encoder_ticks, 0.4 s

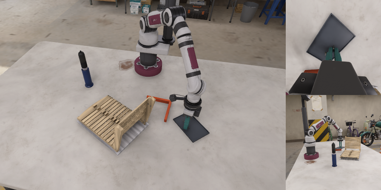R joints -33 55 80 -14 52 -56, 407 260 15, 0 -1 -100, 97 -25 0, 6. Camera 993 191 765, -69 -16 -70, -22 98 -1
1674,2679,2954,1888,2642,1410,6

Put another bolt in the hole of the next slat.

1675,2673,2952,1881,2658,1400,4
